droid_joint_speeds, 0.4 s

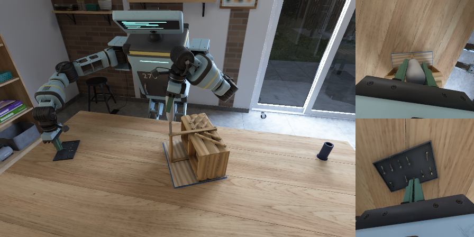R joints 106 46 -100 65 -89 71 93, 594 -408 793, 1 0 -100, 96 27 1, 2. L joints 102 31 -44 91 84 -115 -26, 544 181 1079, 4 -26 -97, -99 -17 0, 34. Torso joints 415. Base. Camera 1213 364 1468, -82 -18 -54, -21 98 0

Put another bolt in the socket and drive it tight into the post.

[0.00, 0.00, 0.00, 0.00, 0.00, 0.00, 0.00, 0.96, -0.01, 0.00, 0.00, 0.00, 0.00, 0.01, 0.00, 0.79, 0.000, 0.000, 0.000, 0.000]
